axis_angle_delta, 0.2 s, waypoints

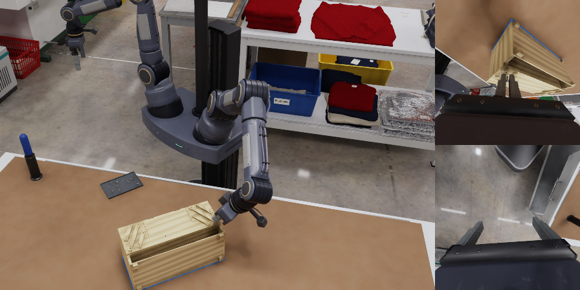R 235 -487 312, 0 0 -100, 70 71 0, 110. L 431 493 179, 9 -56 -82, 99 10 4, 6. Base. Camera 1134 1082 1186, -60 -51 -62, -66 75 2

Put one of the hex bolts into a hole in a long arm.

right position: 0.0 0.0 0.0; rotation: 0.99 -0.11 0.09 0.1; gripper: 11.0
left position: -0.1 -0.2 -0.6; gripper: 0.0
base: 0.0 0.0 0.0
